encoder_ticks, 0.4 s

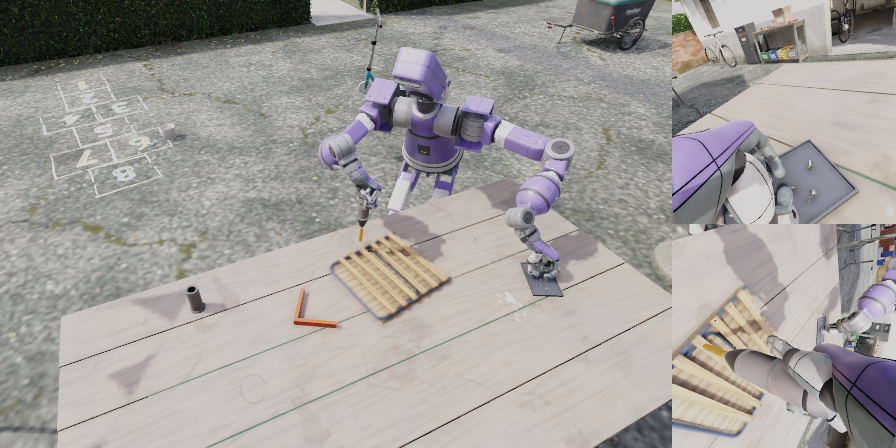R joints 104 18 -36 80 75 -88 -105, 656 -26 222, 74 25 -63, -56 75 -36, 0, tips 70 93 79, 21 38 85, 5 39 74, -12 43 47. L joints 125 78 -111 99 -133 82 -39, 488 543 16, 30 7 -95, 23 -97 0, 5, tips 17 -33 107, 18 -61 108, 6 -43 74, -10 -40 66. Torso joints 302. Base. Camera 1641 343 1063, -69 -33 -64, -42 91 -1
3233,2257,1635,2956,2901,1042,852,0,70,93,79,21,38,85,5,39,74,-12,43,47,3471,2940,782,3169,534,2983,1599,5,17,-33,107,18,-61,108,6,-43,74,-10,-40,66,302,0,0,2048

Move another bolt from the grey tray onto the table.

3236,2256,1634,2954,2903,1038,854,0,65,95,81,21,37,79,5,39,67,-13,45,46,3451,2941,776,3157,516,2931,1583,4,17,-33,107,18,-61,108,6,-44,74,-10,-40,66,302,0,0,2048
